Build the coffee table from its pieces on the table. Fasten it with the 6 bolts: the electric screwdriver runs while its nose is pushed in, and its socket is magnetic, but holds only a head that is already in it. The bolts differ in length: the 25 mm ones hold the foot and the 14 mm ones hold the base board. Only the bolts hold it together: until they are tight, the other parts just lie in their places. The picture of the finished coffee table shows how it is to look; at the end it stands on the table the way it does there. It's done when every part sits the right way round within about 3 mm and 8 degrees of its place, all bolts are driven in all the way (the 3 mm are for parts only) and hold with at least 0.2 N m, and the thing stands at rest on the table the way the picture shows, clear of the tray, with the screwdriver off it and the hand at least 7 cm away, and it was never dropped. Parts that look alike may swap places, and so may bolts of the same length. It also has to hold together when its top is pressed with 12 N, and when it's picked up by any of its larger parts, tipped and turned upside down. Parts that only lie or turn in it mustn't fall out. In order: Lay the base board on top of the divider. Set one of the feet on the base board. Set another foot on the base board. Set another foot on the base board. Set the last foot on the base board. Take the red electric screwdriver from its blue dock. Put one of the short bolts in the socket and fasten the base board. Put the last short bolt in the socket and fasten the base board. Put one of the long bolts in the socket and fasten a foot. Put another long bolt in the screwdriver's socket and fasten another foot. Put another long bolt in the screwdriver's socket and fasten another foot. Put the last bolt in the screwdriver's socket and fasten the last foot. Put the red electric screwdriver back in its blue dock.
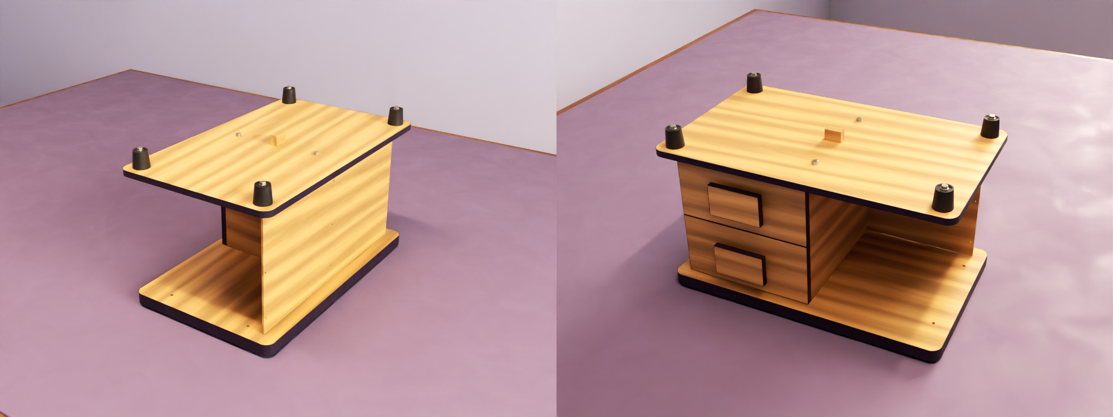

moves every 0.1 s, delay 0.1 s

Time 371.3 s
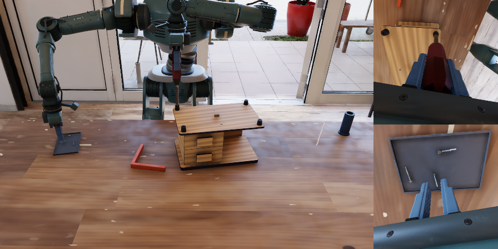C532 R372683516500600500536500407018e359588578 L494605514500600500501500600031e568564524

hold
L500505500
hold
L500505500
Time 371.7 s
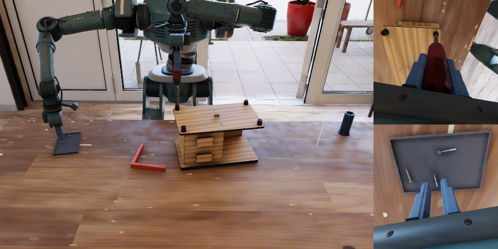C532 R372683516500600500536500407018e359588578 L495605514500600500501500600031e568564524

L500506500
hold
hold
hold
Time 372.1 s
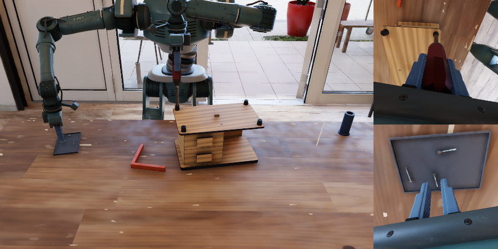C532 R372683516500600500536500407018e359588578 L495606514500600499501501600031e568564524

hold
hold
Le499514497
hold
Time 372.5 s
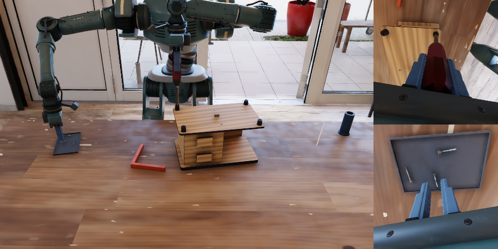C532 R372683516500600500536500407018e359588578 L495606514500600499501501600031e568564524

hold
hold
hold
hold
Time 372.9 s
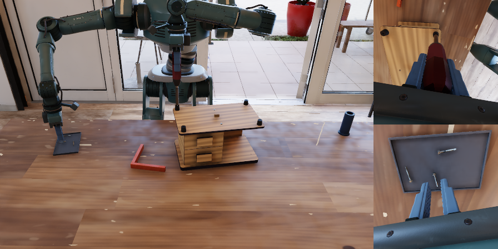C532 R372683516500600500536500407018e359588578 L495606514500600500501500600031e567567524

L500505500
hold
L500505500
hold
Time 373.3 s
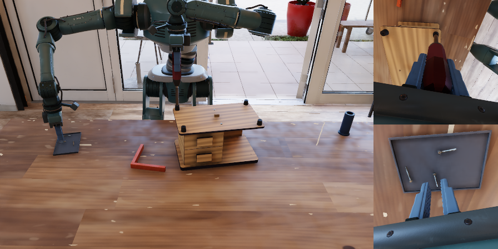C532 R372683516500600500536500407018e359588578 L495606514500600499501501600031e567567524

L500506500
hold
hold
hold
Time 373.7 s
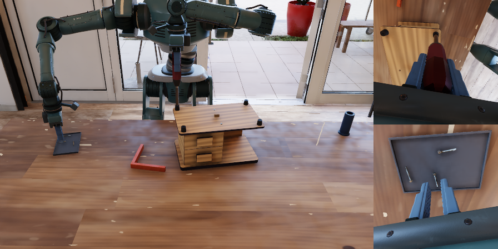C532 R372683516500600500536500407018e359588578 L495606514500600499501501600031e567567524

hold
hold
hold
hold
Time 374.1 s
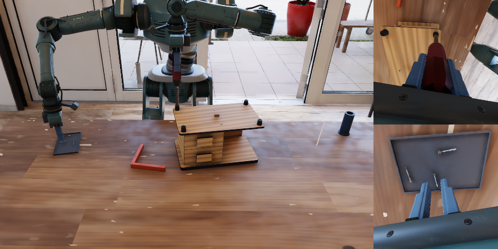C532 R372683516500600500536500407018e359588578 L495606514500600499501501600031e567567524

hold
L500506500
hold
hold
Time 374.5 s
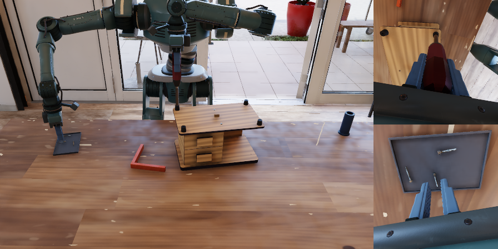C532 R372683516500600500536500407018e359588578 L495606514500600499501501600031e567567524

hold
hold
hold
hold
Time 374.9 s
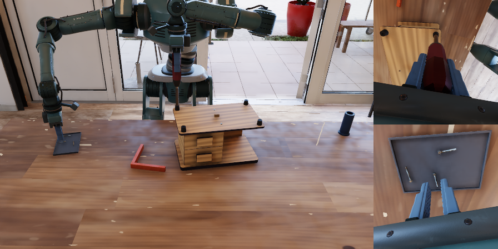C532 R372683516500600500536500407018e359588578 L495607514500600499501501600031e567567524

hold
hold
L500506500
hold
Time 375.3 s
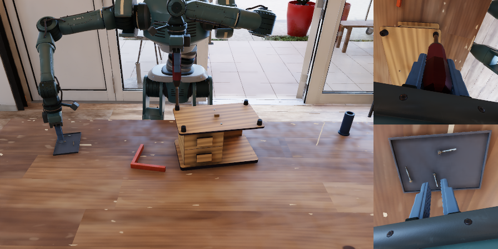C532 R372683516500600500536500407018e359588578 L495607514500600500501500600031e567567524

hold
hold
hold
hold
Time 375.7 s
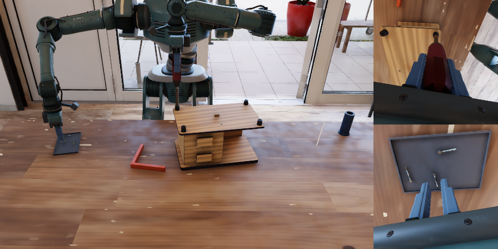C532 R372683516500600500536500407018e359588578 L494607514500600499501501600031e567568524

hold
hold
L500505500500500500500
hold
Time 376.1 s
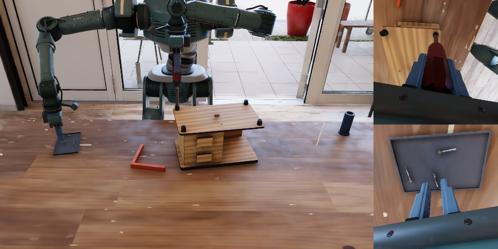C532 R372683516500600500536500407018e359588578 L494607514500600499501501600031e567568524

Le498516498
hold
hold
hold
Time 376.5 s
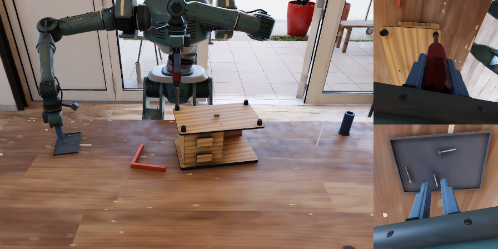C532 R372683516500600500536500407018e359589578 L494607514500600499500501600031e567571523

hold
hold
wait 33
R500500500500500500492
R500502500 L500501500
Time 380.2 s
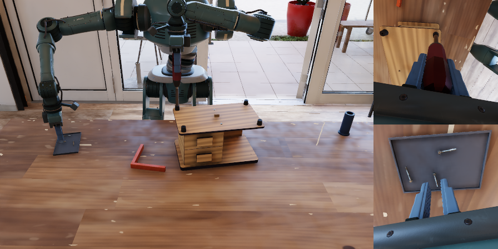C532 R372683516500600500536500407018e359589578 L495607514500600499500501600031e567571523

R499504500500502500500 L500494500e501491501
R499507500 L500490500e501485502
R499508500500502500500 L501487501
R499508500500502500500 L501486501e501485503
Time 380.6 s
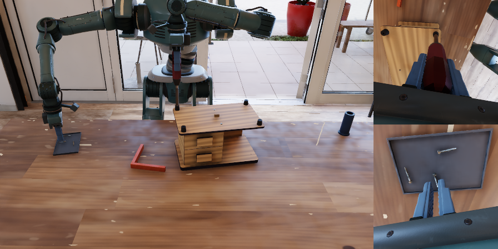C532 R372684516500600500535500406010e359589577 L495605514500600500500500600031e567568524

R499506500 L500488499e501484503
L499492499
hold
hold
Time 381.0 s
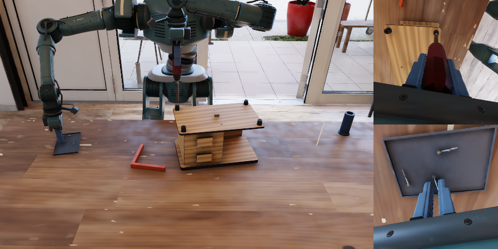C532 R371687516500600500533500406010e359589576 L495600514500600500500500600031e567563525

hold
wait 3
R500503500
R500505500
R500506500
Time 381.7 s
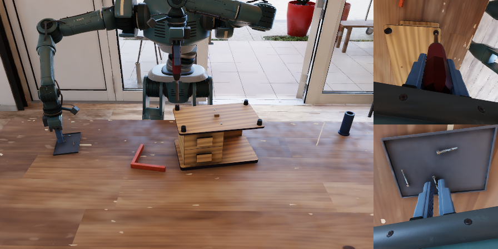C532 R371688516500600500533500406010e359590576 L495600514500600500500500600031e567563525

R501505500
R501506500
R501506500
R500500500
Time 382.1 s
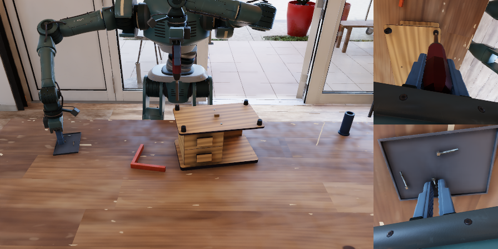C532 R372689516500600500533500406010e360590575 L495600514500600499500501600031e567563524

hold
R500500500
hold
hold
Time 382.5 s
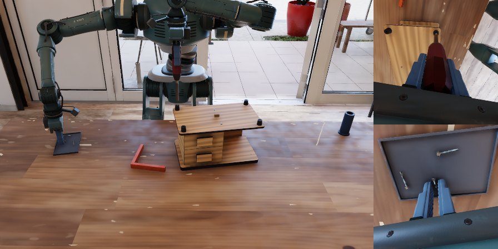C532 R372689516500600500533500406010e360590575 L495600514500600500500500600031e567563524

hold
R500500500500500500490
hold
hold
hold
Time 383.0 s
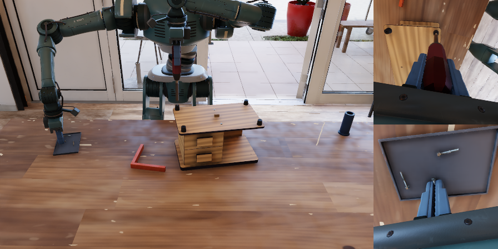C532 R372689516500600500533500406002e360590575 L495600514500600500500500600031e567563524

hold
hold
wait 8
R500499500 L500498500500500501500
R500494500 L500496501500500504500
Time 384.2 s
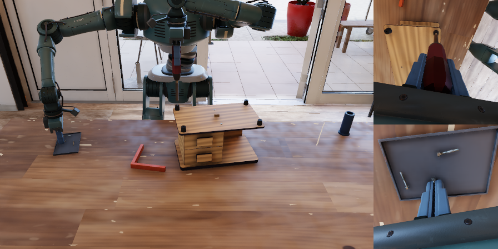C532 R372689516500600500533500406002e360590575 L495600514500600500500500600031e567563524

R500487501 L499494501500500509500
R500477502 L498492500500500517500
R502468501 L497491500501500523500
R506462500501500499500 L496491499501500527500
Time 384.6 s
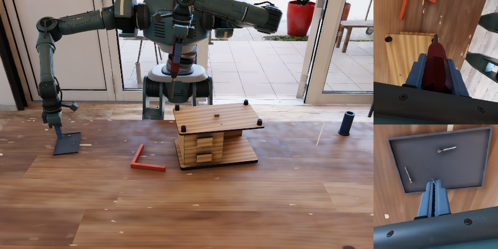C532 R372680516500600500533500406002e358587580 L494597514477597500500501600031e577568527

R513463500501501496500 L495494499501500527500
R527469499503503492500 L493499499500500524500
R540474498504505490500 L491503499500500519500
R546477498504505488500 L490507499500500511500
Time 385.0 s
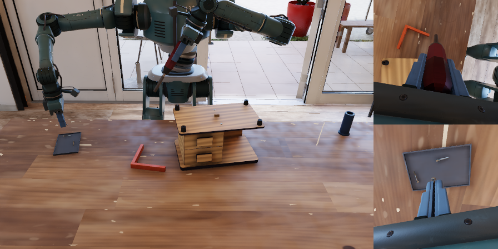C532 R380667516508600502530500405002e357585582 L491597514448585500500501600031e587577531

R546478500503505488500 L491508499
R545478500503505487500 L494506500500500501500
R544477500503504487500 L498504500
R544478499502503487500
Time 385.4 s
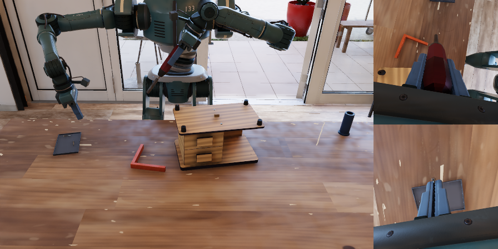C532 R399657516525597506523500403002e358584580 L488600514443582500500500600031e588582531

R545479498501502487500e502497491
R546479499500500487500 L500499500
R547478499499498487500
R547479499498497487500
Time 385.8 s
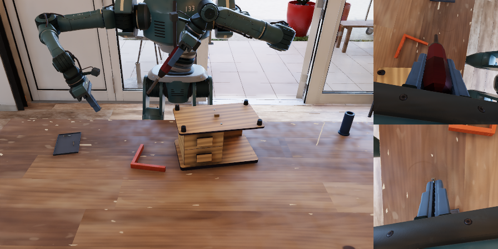C532 R419648515543590507521497402002e359583576 L488600513443582500500500600031e588582532

R547479497496496486500
R547481496495495486500
R549485496494495486500
R550489496493496486500e507505484
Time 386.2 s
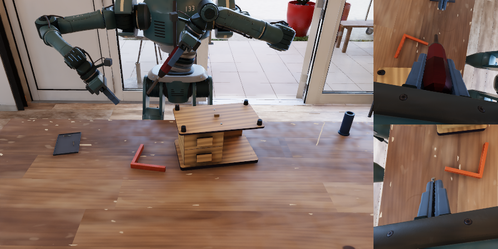C532 R439640514559580505526487404002e361585571 L488600513443582500500500600031e588582531

R548492496493498486500
R542493497494498487500
R533493498494498490500
R522495499495499494500
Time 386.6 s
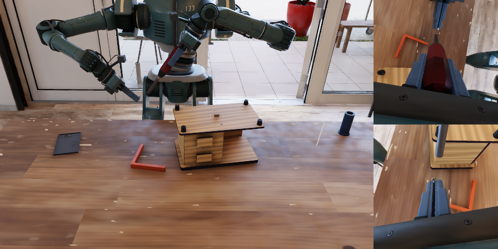C532 R458636513573568501526474407002e364588564 L488600513443582500500501600031e588582532

R513497499497499496500
hold
hold
hold
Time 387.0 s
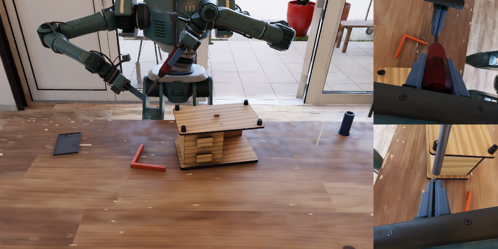C532 R463635512577564500526469409002e365589562 L488600513443582500500500600031e588582532

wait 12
R501500500
R502499500
R502497499
R502496499
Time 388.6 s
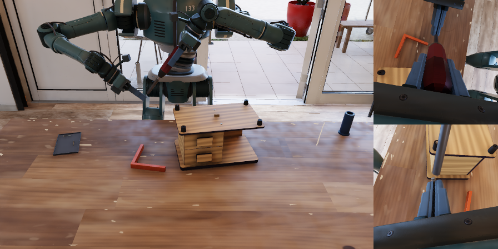C532 R463635512577564500526469409002e366589562 L488600513443582500500500600031e588582532

R501496499
R501495499
R502495499
R503496500
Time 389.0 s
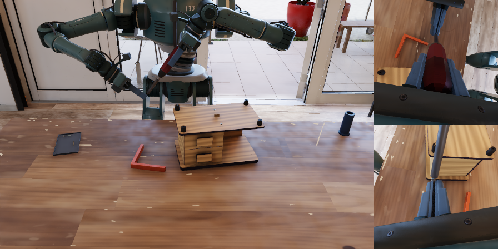C532 R464633512577564500526469409002e366589561 L488600513443582500500500600031e588582532

R499500500
hold
hold
R500500500
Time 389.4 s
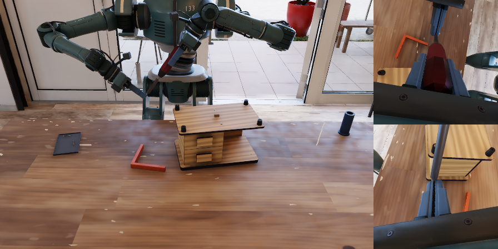C532 R464633512576564500526469409002e366589561 L488600513442582500500501600031e588582532

hold
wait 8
R500500500501502500500
R501500499503503500500
R501500500507506500500
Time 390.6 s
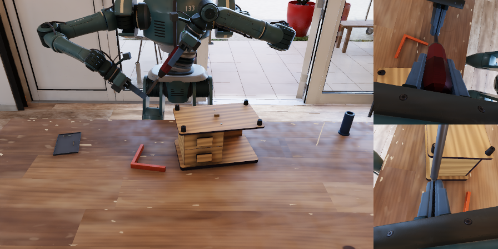C532 R464633512576564499524470408002e366589561 L488600513442582500500501600031e588582532

R501500500510509500500
R500500501511510500500
R500499502511509499500 L500499501499502500500
R500500502508507499500 L500499500489517500500
